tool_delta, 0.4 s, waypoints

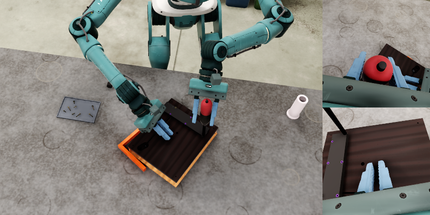R 26 1004 534, 62 69 -36, -50 -1 -87, 11. L 131 855 504, -13 66 -74, -97 5 22, 42. Base. Camera 1830, 0 84 54, 100 0 0

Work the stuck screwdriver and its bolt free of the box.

R488500509501498500500 L500500503499501498512 B500500500
